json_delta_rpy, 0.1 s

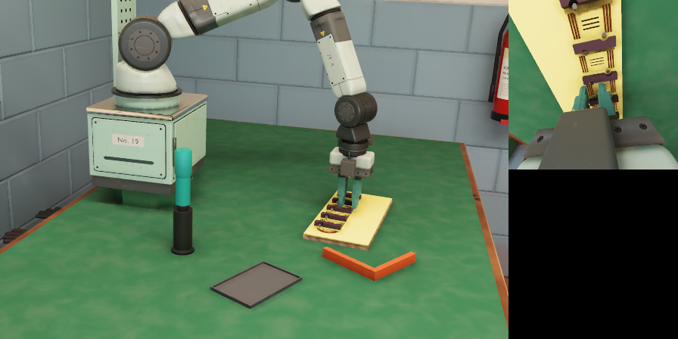R 483 24 36, 1 5 -100, -99 13 0, 21. Camera 577 -1385 552, -21 93 -31, 97 24 4

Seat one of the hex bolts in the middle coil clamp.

{"arm": {"position": {"x": -0.1, "y": -0.1, "z": -1.6}, "rotation": {"roll": -1.7, "pitch": 0.1, "yaw": 0.0}}}
